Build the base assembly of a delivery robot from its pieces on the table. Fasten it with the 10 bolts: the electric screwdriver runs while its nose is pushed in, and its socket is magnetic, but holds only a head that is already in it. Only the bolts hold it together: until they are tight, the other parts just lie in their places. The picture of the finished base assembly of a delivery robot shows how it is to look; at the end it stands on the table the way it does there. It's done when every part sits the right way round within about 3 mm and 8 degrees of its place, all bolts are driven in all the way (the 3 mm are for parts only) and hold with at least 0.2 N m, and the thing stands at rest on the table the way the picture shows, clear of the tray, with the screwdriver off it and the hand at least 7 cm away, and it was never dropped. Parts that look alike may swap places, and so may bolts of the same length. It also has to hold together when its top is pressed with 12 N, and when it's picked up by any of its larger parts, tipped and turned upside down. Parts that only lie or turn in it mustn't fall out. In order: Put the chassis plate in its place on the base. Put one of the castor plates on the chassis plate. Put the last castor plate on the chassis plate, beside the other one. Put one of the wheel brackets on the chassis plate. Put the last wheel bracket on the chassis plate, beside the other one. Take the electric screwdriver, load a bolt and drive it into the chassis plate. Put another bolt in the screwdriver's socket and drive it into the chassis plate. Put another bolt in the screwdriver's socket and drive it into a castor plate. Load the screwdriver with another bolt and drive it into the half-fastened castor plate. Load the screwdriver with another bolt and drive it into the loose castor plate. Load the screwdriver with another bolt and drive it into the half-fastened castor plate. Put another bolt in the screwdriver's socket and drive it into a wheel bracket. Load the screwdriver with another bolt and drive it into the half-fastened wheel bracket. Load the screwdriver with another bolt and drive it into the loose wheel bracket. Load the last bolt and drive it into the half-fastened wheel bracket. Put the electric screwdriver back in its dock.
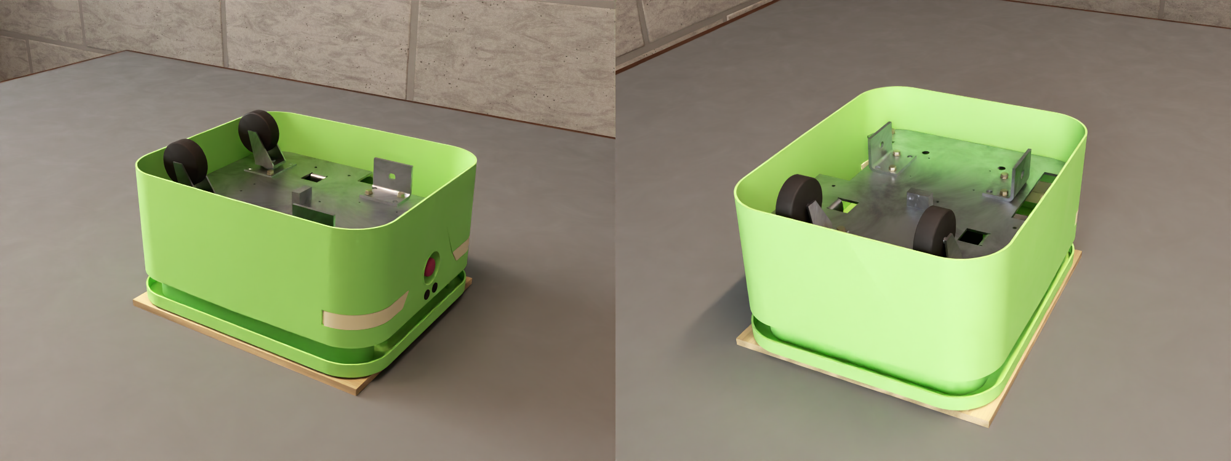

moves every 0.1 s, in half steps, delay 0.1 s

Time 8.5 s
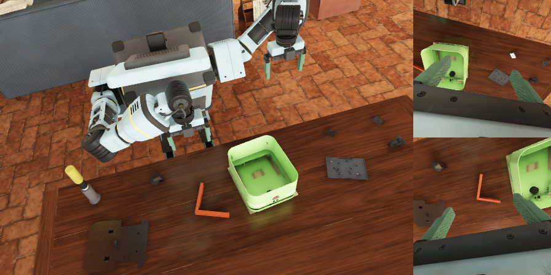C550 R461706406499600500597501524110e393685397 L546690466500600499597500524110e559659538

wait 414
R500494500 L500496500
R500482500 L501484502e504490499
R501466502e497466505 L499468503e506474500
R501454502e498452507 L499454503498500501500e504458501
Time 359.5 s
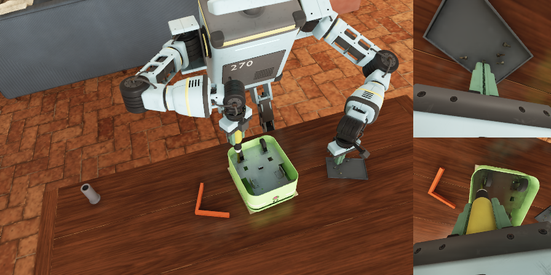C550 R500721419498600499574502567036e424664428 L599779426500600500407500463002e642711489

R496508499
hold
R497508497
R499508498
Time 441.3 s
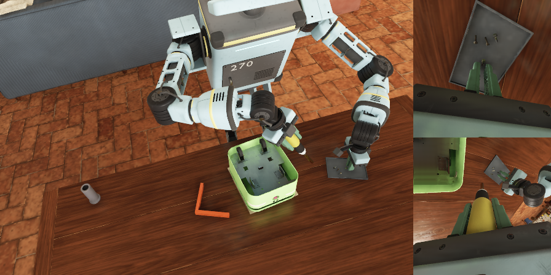C550 R547711403549587502563463569036e445672420 L609777418500600500494500600009e639717489

L500508500
hold
hold
L500502500500500500491
hold
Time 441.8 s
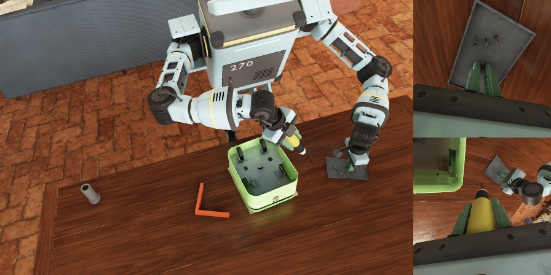C550 R547711403549587502563463569036e445672420 L609779418500600500494500600009e638717489

hold
hold
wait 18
L500496500
R498496501 L500482500
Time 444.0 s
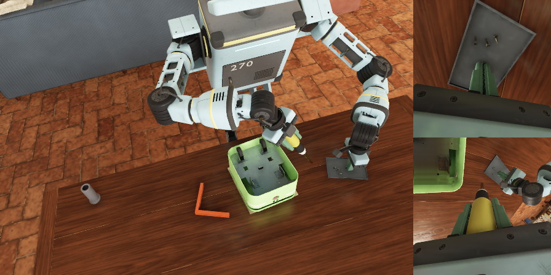C550 R547711403549587502563463569036e445672420 L609779418500600500494500600002e638717489

R497492499 L493460498501500504500e509482495
R496492499 L477444495499500511500
R496492499 L456442487499500523500
R496492499 L432450478500500538500
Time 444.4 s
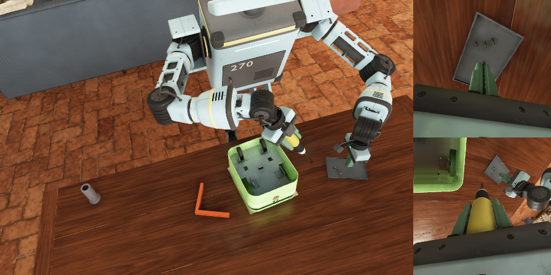C550 R546710403549587502563463569036e445672420 L605769417494600499494500600002e640715488

R496492499 L418458474500500551500
R497496499 L416462475497500556500
L419462476495500556500
R502504499 L421462477497500556500e479520494
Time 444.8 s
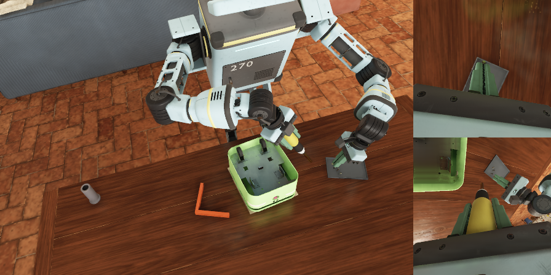C550 R546709402549587502563463569036e444671420 L588760411458591498494500600002e636717485

R504506501 L425464478497500549500
R504506501 L437468481498500539500
R504504501 L449476485499500528500
R503504501 L463482489499500517500
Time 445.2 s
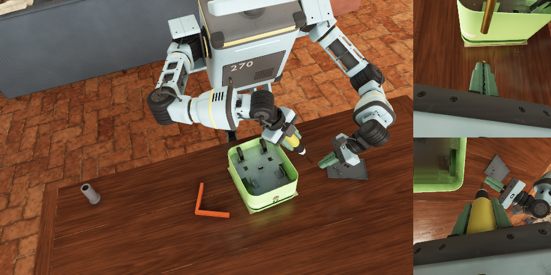C550 R547711402549587502563463569036e445672420 L573753406430571496494500600002e631721483

R503504501 L477488493499500509500
hold
R502500499
L500500500
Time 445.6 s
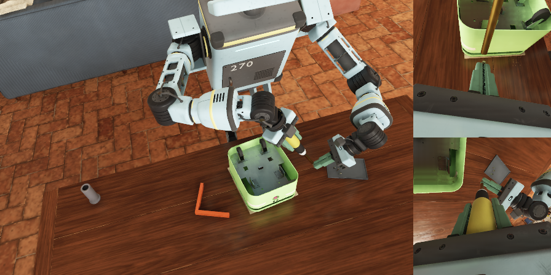C550 R547712402549587502563463569036e446673420 L568750405426567496494500600002e628723482

hold
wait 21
L500498500
L501494496
L499488492
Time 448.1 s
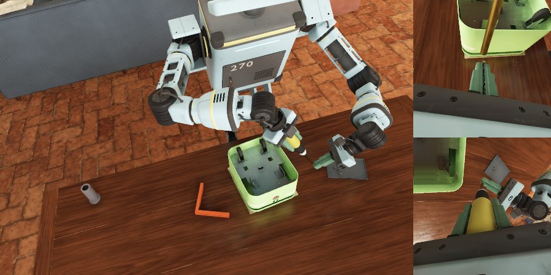C550 R547712402549587502563463569036e446673420 L568750405426567496494500600002e628723482

L496486493
L493486498
L494488500
L496492501
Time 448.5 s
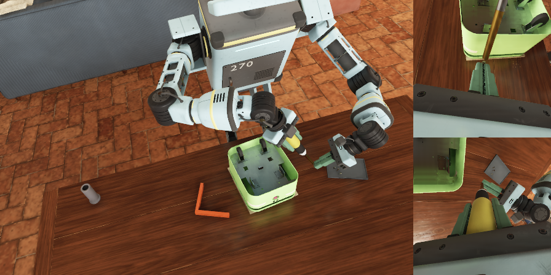C550 R547712402549587502563463569036e446673420 L568748404426567496494500600002e627721480

L496494501
L496494501
L496496501
L494498502
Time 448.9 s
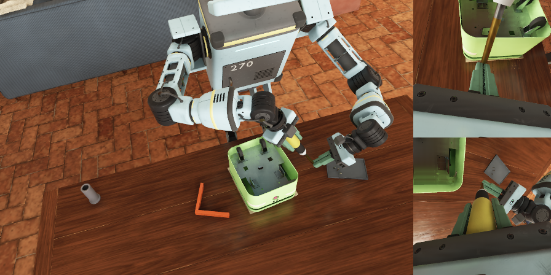C550 R547712402549587502562463569036e446673420 L567746404426567496494500600002e627721480

R500500500500500500500 L497498499
L500496494
L504496499
L502496506
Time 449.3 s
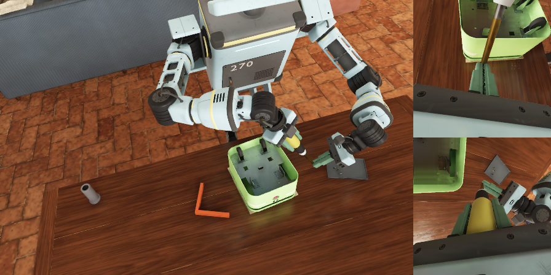C550 R547711402549587502563463569036e446673420 L567746403426567496494500600002e627721479

L497498505
L493500498
L495498497
L497492499
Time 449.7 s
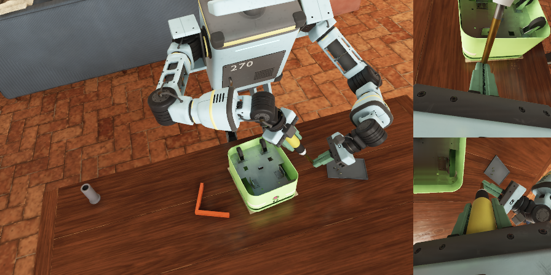C550 R547712402549587503562463569036e446673420 L566746404426567496494500600002e627721480

L498488501
L496488499
L494490500
L494490500
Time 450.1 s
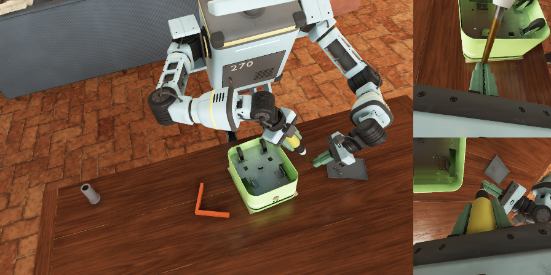C550 R547711402549587503562463569036e446673420 L566745404427568496494500600002e627721479

hold
L497494499
L499500498
L502504499
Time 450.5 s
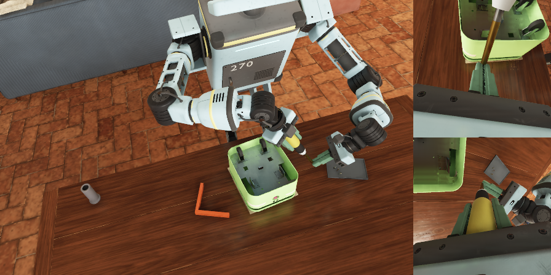C550 R547711402549587503562463569036e446673420 L566745404427568496494500600002e627721479

hold
hold
hold
L500498500
hold
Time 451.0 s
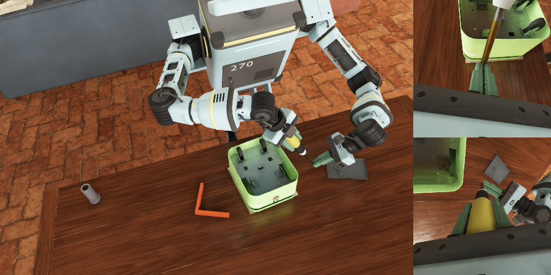C550 R547712402549587502562463569036e446673420 L566746404426567496494500600002e627721479

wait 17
L500500500500500500514
L500500500500500500512
hold
hold
R498494501 L503498501
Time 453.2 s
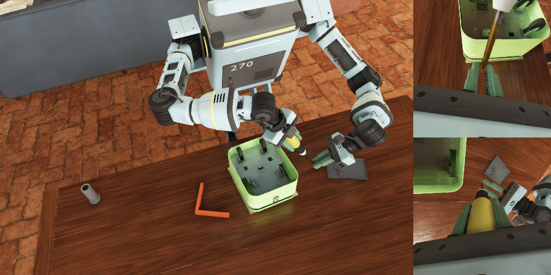C550 R547712402549587503563463569036e446673420 L566745403426567496494500600014e627721479

R489480499 L515488501
R479466501499500504500 L530482501496504499500
R470460504498500526500 L535486503481518494500
R466462505498500547500 L534498508468534487500
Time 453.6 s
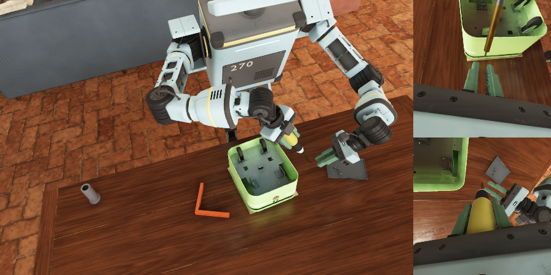C550 R544707402545589502564466569036e445671420 L570743404427568496497504600014e629720480

R468464506498500558500e567424505 L528506508462544485500
R466470507497500556500 L521512508461546483500
R463486510498502540500 L518512505461548483500
R465512509500502525500 L515514506463550485500
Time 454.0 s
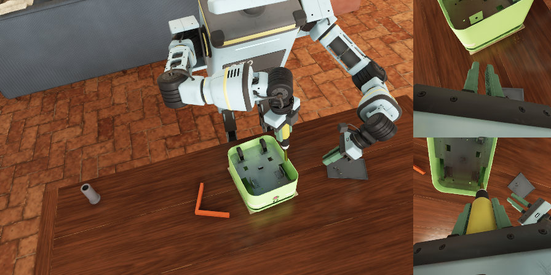C550 R537700404507600500572495569036e457656422 L576744405434576498531530590014e631717480

R478534505500500513500 L514510504463550485500
R494548502 L514512504463550485500
R501546502 L515512506466552486500
R500530500 L514510504468552485500
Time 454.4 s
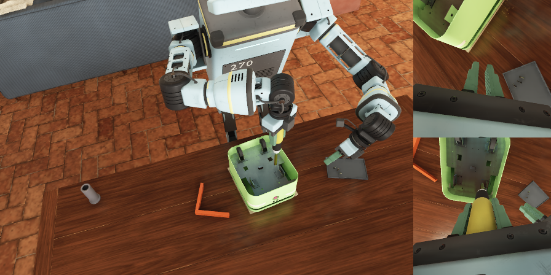C550 R533709405499600500572501569036e458658421 L579747406444583499565545561014e631715480

R500514500 L514510504470552485500
R500502500 L512510504470554487500
L512510504472556486500e509488495
Re500492500 L514510504472556486500
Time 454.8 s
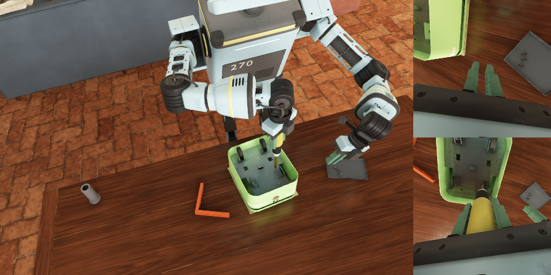C550 R533712405499600500572501569036e458661421 L582749407453588501587546518014e632714479

L514508504475556487500
L514506504477556487500
L514506504477558487500e500482500
L512512504479558486500
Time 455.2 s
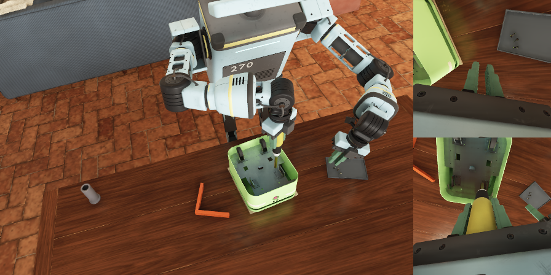C550 R533712405499600500572501569036e458660421 L585751408464593501589535471014e634712478

L513512502480558485500
L512514504483560487500
L514506504483560487500
L516508505485560486500
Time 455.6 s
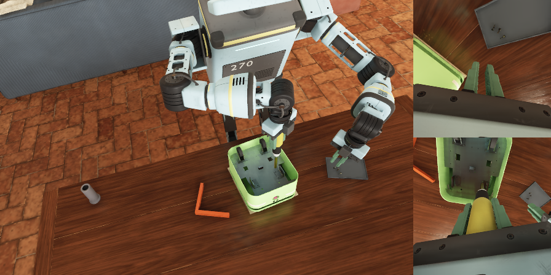C550 R533712405499600500572501569036e458659421 L588754409475597502569519430014e634709478

L516510505487560487500
L515510506489560487500
L516510503489560487500
L516512503491562486500
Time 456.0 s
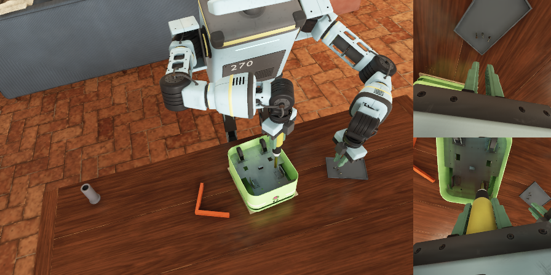C550 R533712405499600500572501569036e458659421 L591756410486599502531506405014e635708477

L516514505493562485500
L517518507496558487500e508490499
L519528506496548489500
L518536505498536492500
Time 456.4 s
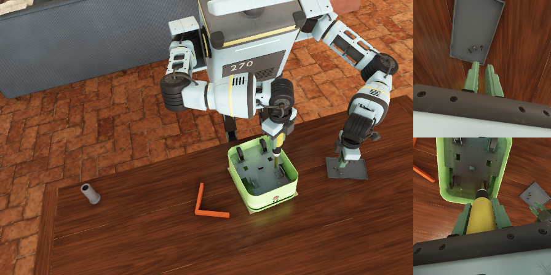C550 R533712405499600500572500569036e458659421 L595760411497600501487501401014e636706477

L511538503499520496500
L505534503
L500518500
hold
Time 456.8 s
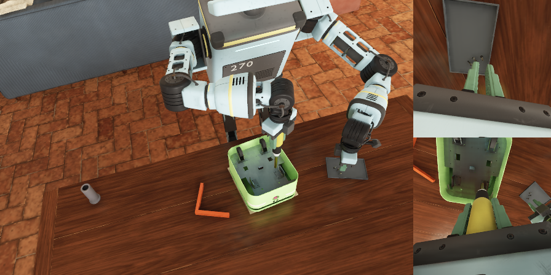C550 R533712405499600500572501569036e458659421 L597767412500600501474500403014e636708478

hold
hold
hold
hold
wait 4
